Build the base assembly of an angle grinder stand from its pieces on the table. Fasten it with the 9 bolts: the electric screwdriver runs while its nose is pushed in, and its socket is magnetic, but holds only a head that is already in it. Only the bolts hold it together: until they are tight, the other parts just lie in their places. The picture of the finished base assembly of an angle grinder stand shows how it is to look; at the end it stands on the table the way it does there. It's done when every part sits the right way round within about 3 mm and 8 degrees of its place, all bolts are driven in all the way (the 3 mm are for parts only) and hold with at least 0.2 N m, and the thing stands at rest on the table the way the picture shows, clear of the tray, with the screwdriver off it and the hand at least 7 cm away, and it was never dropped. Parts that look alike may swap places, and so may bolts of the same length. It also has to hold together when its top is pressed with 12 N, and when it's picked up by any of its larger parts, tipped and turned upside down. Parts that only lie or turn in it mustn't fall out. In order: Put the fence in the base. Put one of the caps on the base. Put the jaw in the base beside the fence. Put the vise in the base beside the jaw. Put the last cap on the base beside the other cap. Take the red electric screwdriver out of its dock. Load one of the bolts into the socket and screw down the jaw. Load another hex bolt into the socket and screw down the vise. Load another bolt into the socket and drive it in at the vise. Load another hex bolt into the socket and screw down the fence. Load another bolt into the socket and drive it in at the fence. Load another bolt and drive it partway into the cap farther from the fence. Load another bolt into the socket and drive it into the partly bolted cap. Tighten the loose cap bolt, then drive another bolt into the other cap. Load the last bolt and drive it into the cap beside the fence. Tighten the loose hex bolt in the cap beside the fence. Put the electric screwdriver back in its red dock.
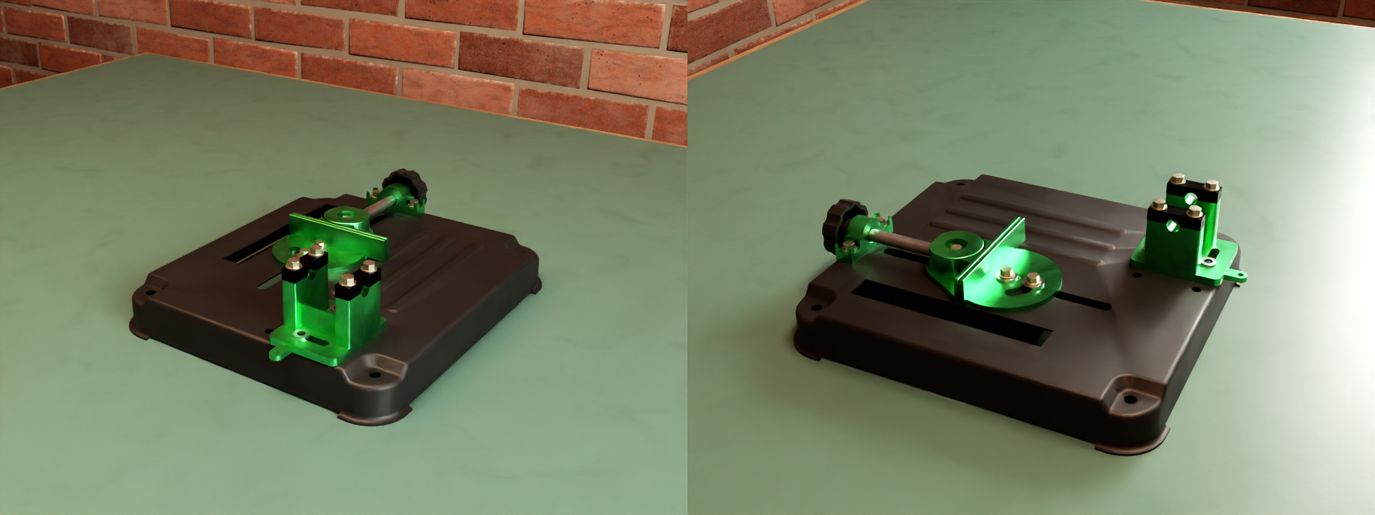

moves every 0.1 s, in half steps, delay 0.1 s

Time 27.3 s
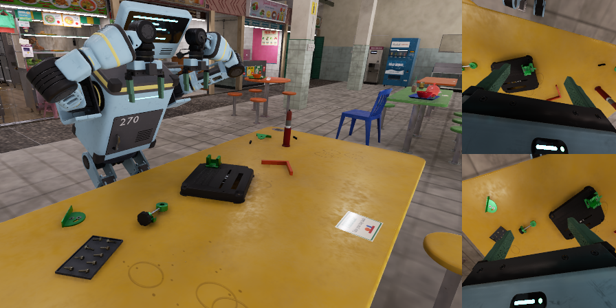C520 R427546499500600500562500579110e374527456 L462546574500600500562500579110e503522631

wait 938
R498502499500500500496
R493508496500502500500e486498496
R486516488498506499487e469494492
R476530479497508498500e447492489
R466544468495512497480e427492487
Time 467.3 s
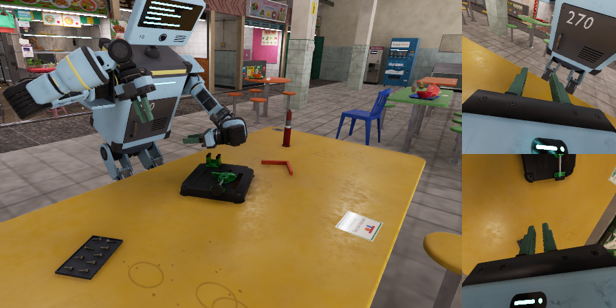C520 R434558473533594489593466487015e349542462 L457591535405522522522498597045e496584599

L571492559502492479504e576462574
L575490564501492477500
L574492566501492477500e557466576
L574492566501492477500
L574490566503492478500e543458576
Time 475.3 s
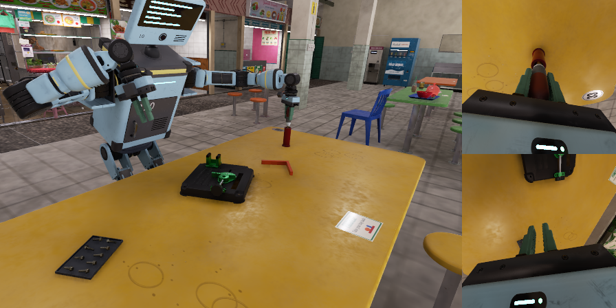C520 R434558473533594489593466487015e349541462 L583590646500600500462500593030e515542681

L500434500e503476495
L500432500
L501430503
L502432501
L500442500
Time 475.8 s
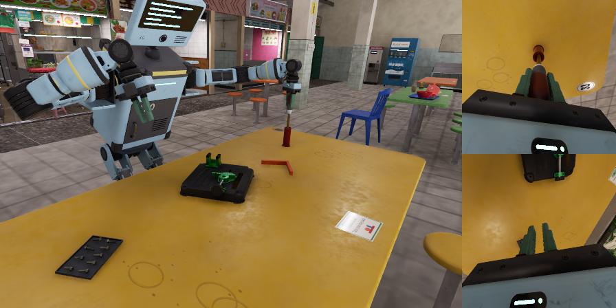C520 R434558473533594489593466487015e349542462 L583572646500600500462500593030e516536678

L499456497
L499474497
L500488500
hold
L500498500
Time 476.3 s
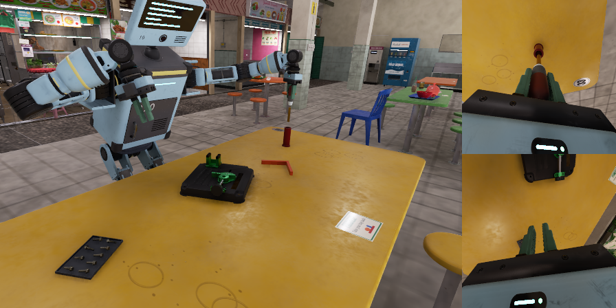C520 R434558473533594489593466487015e349542462 L583564646500600500462500593030e517534676

hold
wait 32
L497498498500502500500
L493496493499506497500
L484494485499512497500
L468490472499520494500
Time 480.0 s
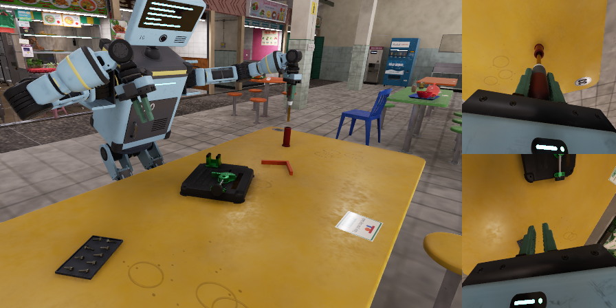C520 R434558473533594489593466487015e349542462 L582563645501600500465500594030e517534677

L456486458496530492500
L443482448495538489500e485498531
L434482440495544489500
L431488435495548489500
L432496433495548489500
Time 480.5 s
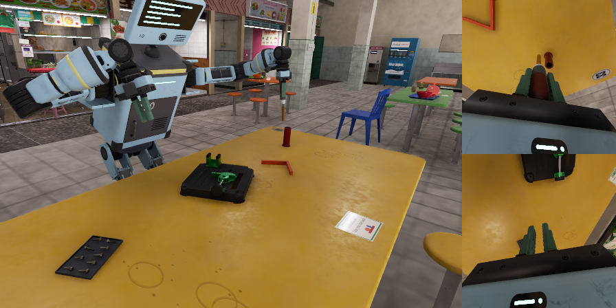C520 R434558473533594490593466487015e349541462 L566560629510599495504505600030e512535685

L429500434496548488500
L426508434496550488500
L429514434495550489500
L432518433495548489500e500500500
L429522434495548489500
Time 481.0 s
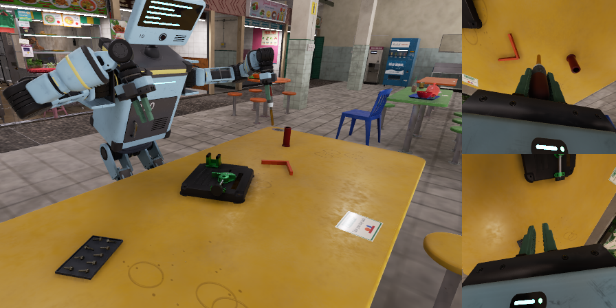C520 R434558473533594489593466487015e349541462 L546563611517597485549505587030e511536687

L428526435495546489500
L431530437495546489500
L436528441495544489500
L445528449497536491500
L454524460497528493500e509502487
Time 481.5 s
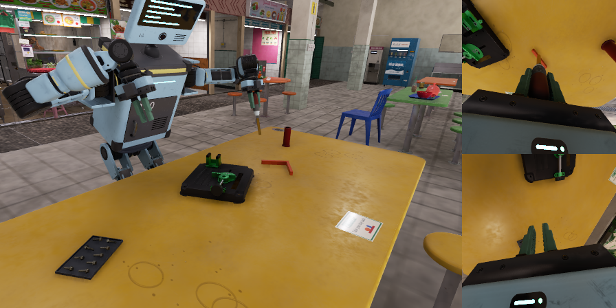C520 R434558473533594489593466487015e349541462 L528571595519595474580501560030e514539683

L469516475498518496500
L482506488497510498500
L492500494
L498502499500502500500
L500500500
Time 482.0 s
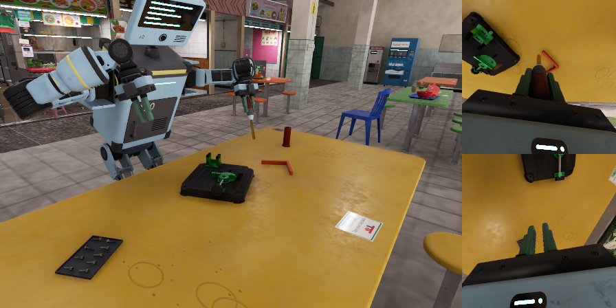C520 R434558473533594489593466487015e349542462 L524573591518594470585500552030e514539682

hold
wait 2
B500497500
B500491500
B500484500
B501478500
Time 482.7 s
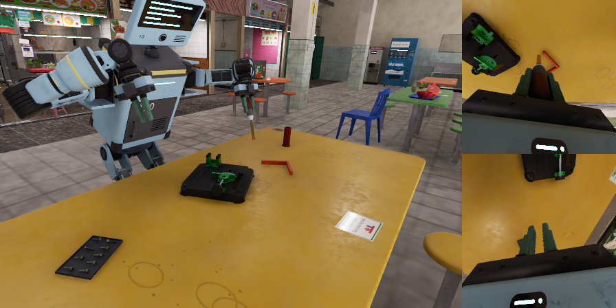C520 R433558472532594489593466487015e347542459 L523573589518594470585500552030e512539679

B501473500
B500470499
B500468499
B501467500
B501467500
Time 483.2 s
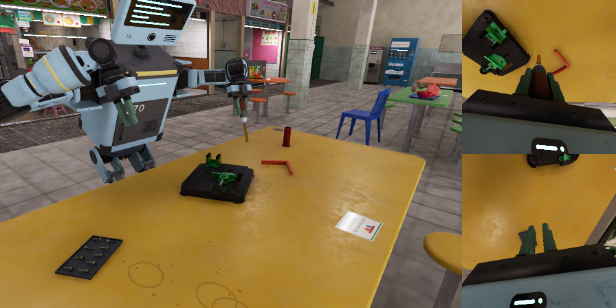C520 R422558459533594489593466487015e337542446 L512573576518594470586500552030e502539666

B501469500
B500472500
B500477500
B500483500
B500489500
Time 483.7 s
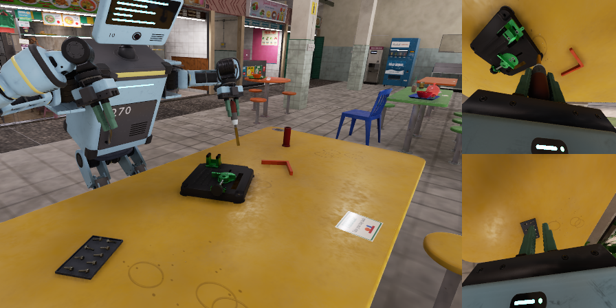C520 R413558446533594489593466487015e328542435 L503573564518594471586500552030e493539655

hold
hold
hold
hold
hold
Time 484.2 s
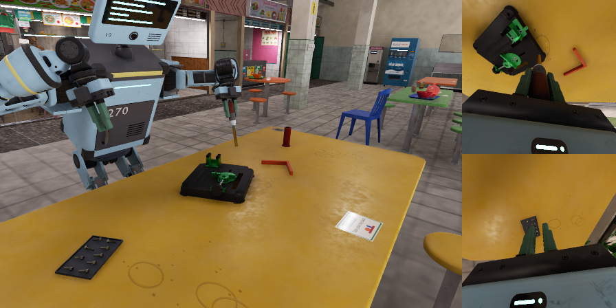C520 R412558445533594489593466487015e327542434 L502573563518594470586500552030e493539654

hold
hold
hold
hold
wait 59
R499504497500502500500 L498498496
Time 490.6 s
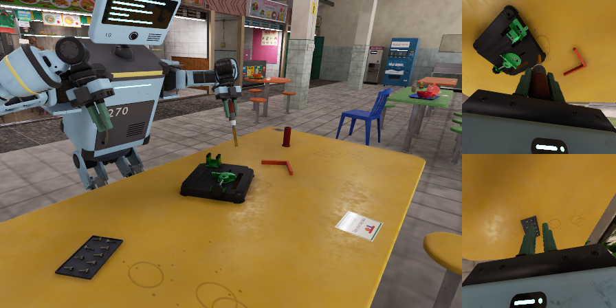C520 R412558445533594489593466487015e327542434 L502573562518594471586500552030e493539654

R499510490502508501500 L494498487498502503500
R499524480503518502503 L488498471496506507500
R500540467507530504500 L482496452493510510500
R499558454509540504500 L475494433493514514500
R502570443511550505500 L465494415491516518500
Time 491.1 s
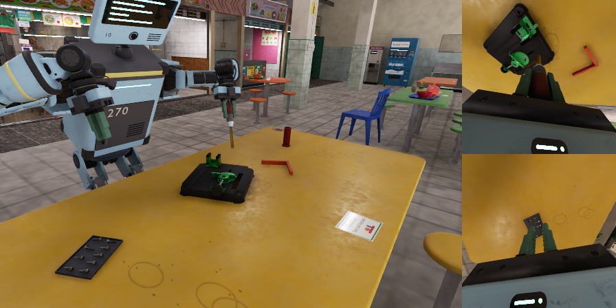C520 R412567438528595487589470465015e326545434 L498573552508594466589509545030e496540646

R500576438512556508497 L461494407490518519500
R502578439510556507500 L461494407488518521500e520508427
R502580439511556505496 L461494407486518522500
R500578438511558505500 L461490407487518520500
R502580436513558506500 L463488408488518521500
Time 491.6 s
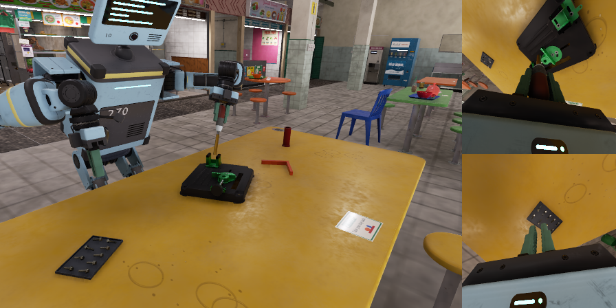C520 R412589421514598487559481421010e330552435 L487571526483588456591531527030e502543624

R502582436512558508500 L463490411488520521500e502512422
R502580436510556507500 L462490410487520520500
R502576436511556505500 L460490409487518520500
R501576441511556505500 L462494412488516521500
R502570446508552506500 L465496419490516519500
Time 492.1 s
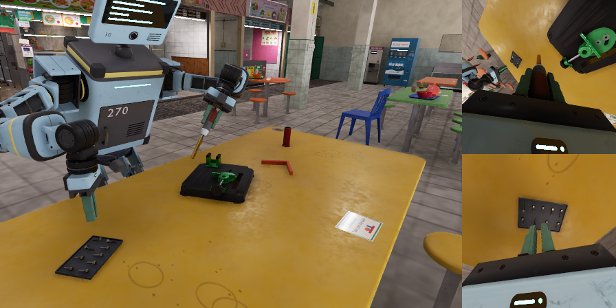C520 R413611403503600495509495401010e340559436 L477569501458577453586551507030e500548601

R502564458508542506500 L469502434491512513500
R502556468507532504500 L472506448493508510500e486510452
R502542479503520502500 L478510464496506507500
R501528488500510500500 L484512480
R499514494 L491510492
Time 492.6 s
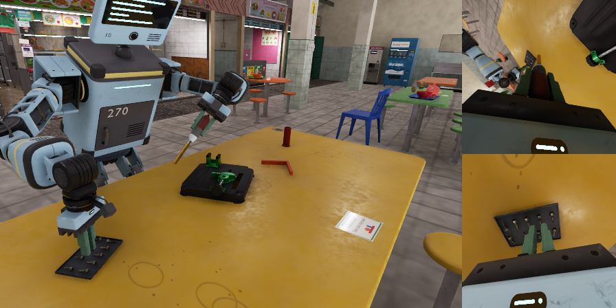C520 R413624395498600501483500401010e349563437 L470571488447571453581558497030e497551589

R501508498 L495506497
hold
R500504500
hold
L500498500
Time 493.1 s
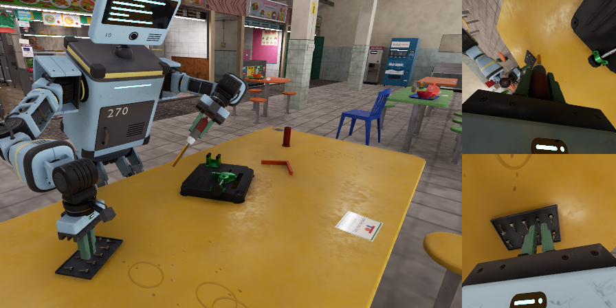C520 R413626395498600500483500402010e350564437 L470572487447571453581558497030e497552588

R502500501
hold
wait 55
R497502501
R497506501
R497512501
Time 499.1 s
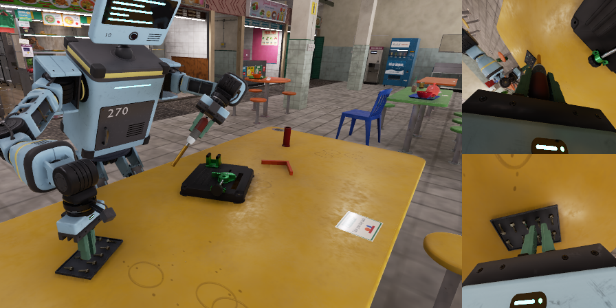C520 R413627395498600500483500402010e350565438 L470572487448571453581558497030e497552588

R497516501
R497518501
R500518500
R501516498
R500512500
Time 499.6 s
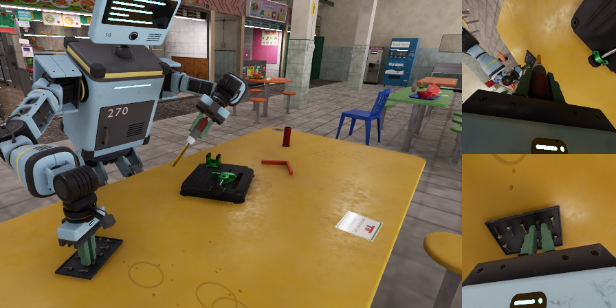C520 R412631395498600500483500402010e350566438 L470572487448571453581558497030e497552588

R500508500
R500506500
hold
hold
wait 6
R500502500500500500497
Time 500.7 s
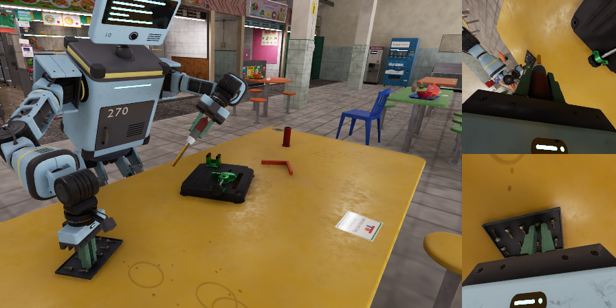C520 R412633395498600500483500402010e351567438 L470572487448571453581558497030e497552588

hold
hold
hold
R498500499500500500495
hold
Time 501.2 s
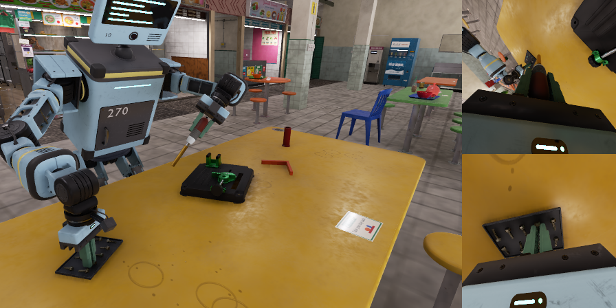C520 R412633395499600500483500402004e350567438 L470572487448571453581558497030e497552588

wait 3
R500496500
R500488500
R500472500
R500462500
R500466500
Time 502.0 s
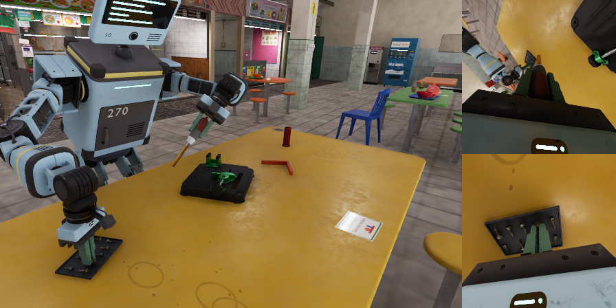C520 R412629395499600500483500402004e349565438 L470572487447571453581558497030e497552588

R500476500
R500488500
hold
hold
hold
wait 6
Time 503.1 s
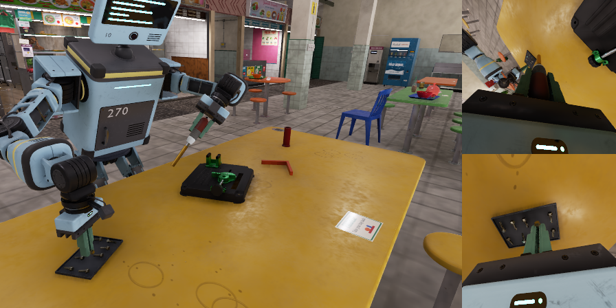C520 R412624395499600500483500402004e349564437 L470572487448571453581558497030e497552588

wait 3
R501498503
R505496511501496498500
R512494522502492494500
R521490538502486489500
R528484555506480484500
R537480570508476481500
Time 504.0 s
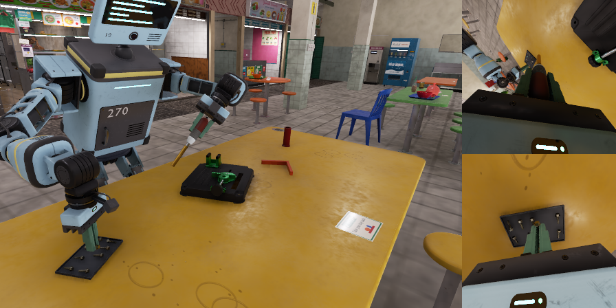C520 R416622402504600502491502400004e345564437 L470572487447571453581558497030e497552588

R542478581507472478500
R545478585507470478500e481500499
R545476585507470478500
R546474586507468478500
R547474589507468476500
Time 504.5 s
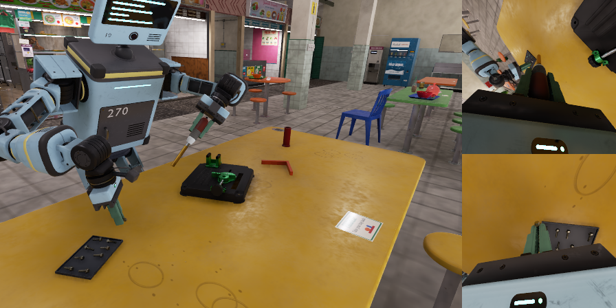C520 R427616424522597511519507402004e341565437 L470572487447571453581558497030e497552588

R546472590507470476500
R541472590507470478500
R541474590507468478500
R541476587507470478500
R540474581507472478500
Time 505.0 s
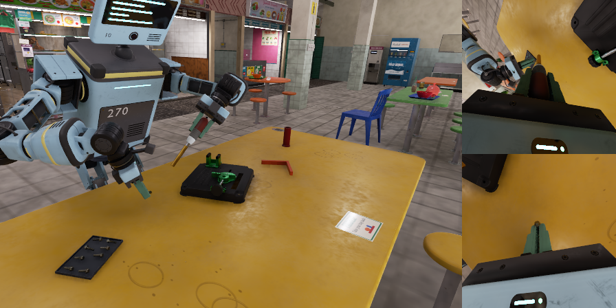C520 R439609449537589526549505413004e343569438 L470572487448571453581558497030e497552588

R535476574506474480500
R528482562506478484500
R521486548503484488500
R512490529503490492500
R506494513
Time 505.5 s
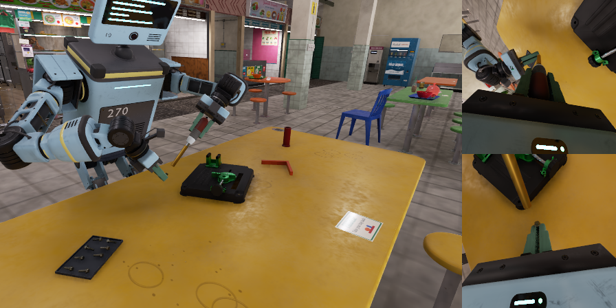C520 R447603466543582538566500425004e348572440 L470572487448571453581558497030e497552588

R503496507
R502496504
R502496504
R503496502
R502496501
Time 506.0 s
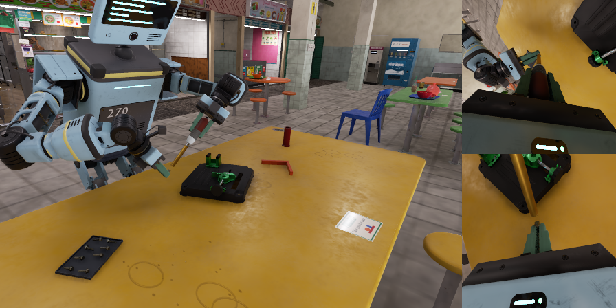C520 R448602468543581539567500425004e349572440 L470572487448571453581558497030e497552588

hold
R500498500
R500498500
R501498503
hold
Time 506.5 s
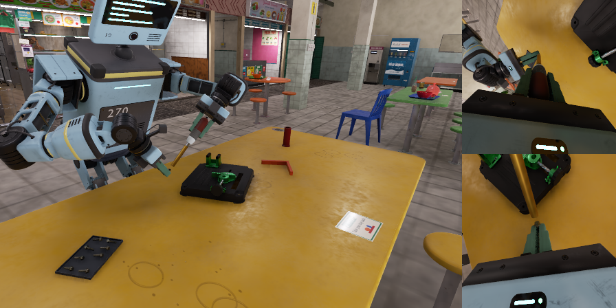C520 R448602468543581539566500425004e349572440 L470572487448571453581558497030e497552588

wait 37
R502498501
R503494502
R505492503
R504492505
R505492503
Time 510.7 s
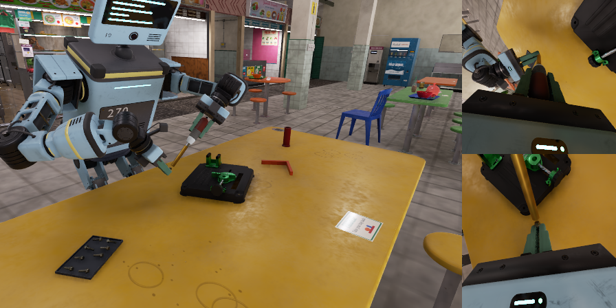C520 R449600469543581539567500425004e350571440 L470572487448571453581558497030e497552588

R503492502 L500498500509486511500
L500498500525466524500
R501498503 L500500500533454529500
L500500500535452530500e504486505
R501498503 L500500500535452530500
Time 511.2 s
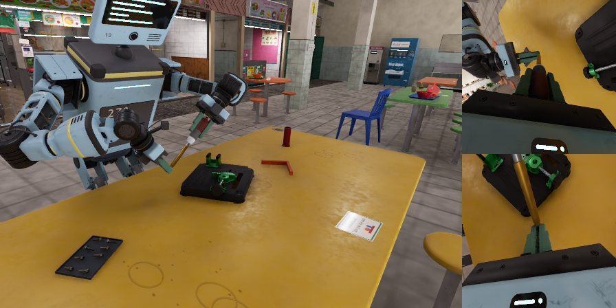C520 R450599469543581539566500425004e351571440 L469572487447571453566569529030e497551588

L500500500535452530500
R502498501 L498500499535452530500
R502498501 L498500499535454530500
L498498499534454532500
R503496502 L497498498534452532500e502486501
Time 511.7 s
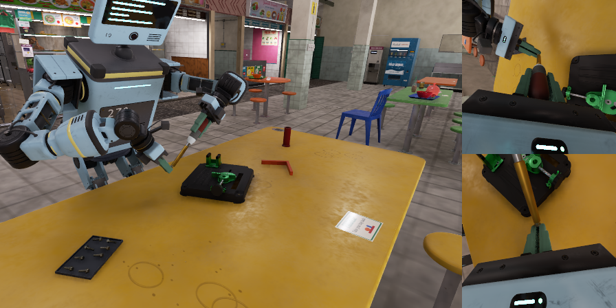C520 R450599469543581539567500425004e351571440 L470572487447571453527566570030e497548588

L497500498535452530500
L497502498533454529500
L497504498523468523500
R502496504 L498502499509486508500
hold
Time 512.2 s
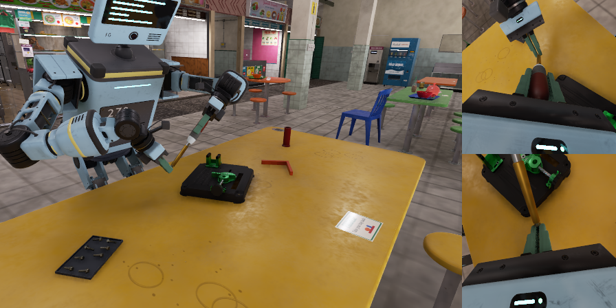C520 R450599469543582539566500425004e352571440 L470572487447571453478542588030e498546589

hold
R503496502 L497502498
hold
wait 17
R499500502
R497502501
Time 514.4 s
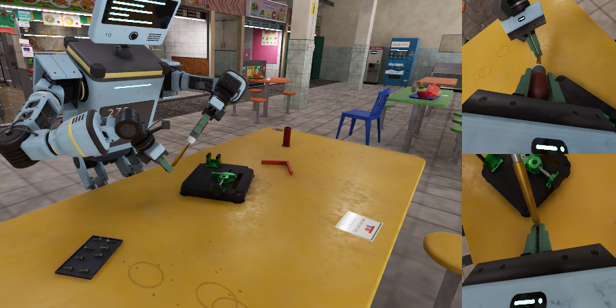C520 R450599469543582539566500425004e352571440 L470572487448571453477542588030e498545589

R498502499
L498500499497504498500
L498500499484520487500
R502498501 L498500499471538476500
L500500500465546470500
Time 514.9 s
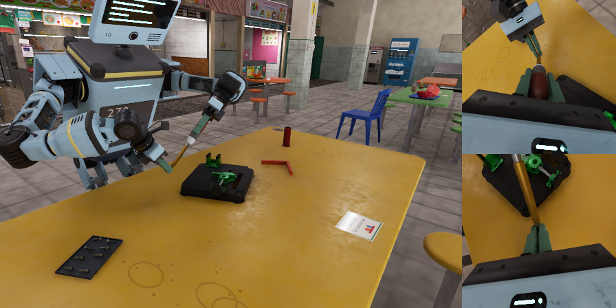C520 R450599469543581539567500425004e351571440 L469572487447571453490550586030e498547589

R501498503 L500500500465548470500e498506499
R501498503 L498500499465548470500
L500500500463546468500
R501498503 L500502500463546468500
L500502500465548470500
